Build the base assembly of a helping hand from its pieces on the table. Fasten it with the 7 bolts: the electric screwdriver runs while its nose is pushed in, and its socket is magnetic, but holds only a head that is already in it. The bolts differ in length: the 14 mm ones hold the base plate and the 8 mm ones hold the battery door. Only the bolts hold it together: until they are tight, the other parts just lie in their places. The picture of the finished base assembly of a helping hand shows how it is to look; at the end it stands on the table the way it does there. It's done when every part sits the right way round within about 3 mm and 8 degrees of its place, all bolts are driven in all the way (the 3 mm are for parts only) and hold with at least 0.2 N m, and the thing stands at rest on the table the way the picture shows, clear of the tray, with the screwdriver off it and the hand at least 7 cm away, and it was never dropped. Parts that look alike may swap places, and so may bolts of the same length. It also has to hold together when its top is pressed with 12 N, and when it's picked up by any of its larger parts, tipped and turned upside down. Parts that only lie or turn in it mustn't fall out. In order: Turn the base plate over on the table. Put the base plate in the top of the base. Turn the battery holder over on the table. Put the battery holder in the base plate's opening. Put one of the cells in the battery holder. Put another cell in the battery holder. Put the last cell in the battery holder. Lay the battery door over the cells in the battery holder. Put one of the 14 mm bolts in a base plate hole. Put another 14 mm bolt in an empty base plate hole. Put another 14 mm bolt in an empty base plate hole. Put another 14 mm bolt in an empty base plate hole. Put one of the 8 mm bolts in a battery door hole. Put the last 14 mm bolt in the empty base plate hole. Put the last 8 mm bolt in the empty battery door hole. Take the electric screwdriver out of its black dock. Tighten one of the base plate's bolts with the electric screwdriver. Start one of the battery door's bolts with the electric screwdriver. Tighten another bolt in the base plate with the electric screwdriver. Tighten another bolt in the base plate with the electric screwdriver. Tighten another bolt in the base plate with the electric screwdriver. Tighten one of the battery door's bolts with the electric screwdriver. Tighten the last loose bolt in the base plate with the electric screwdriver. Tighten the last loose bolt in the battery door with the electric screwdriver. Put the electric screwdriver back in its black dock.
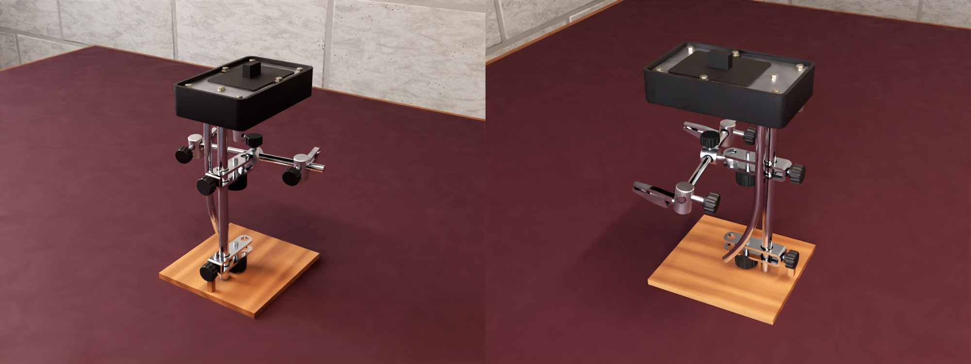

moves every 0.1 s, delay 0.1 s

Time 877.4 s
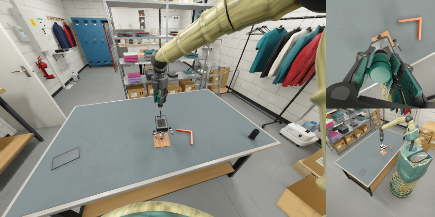C537 R496589393500600501582501443032e565481307 E511536

hold
R500504500
hold
R500505500
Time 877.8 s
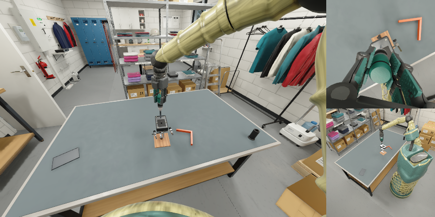C537 R496589393500600501582501443032e565481307 E511536

hold
hold
hold
hold
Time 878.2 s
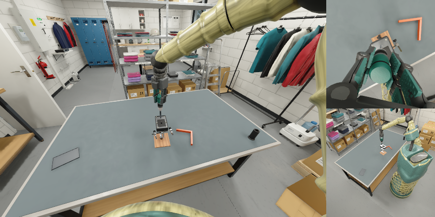C537 R496589393500600501582501443032e565481307 E511536

hold
hold
hold
R500504500
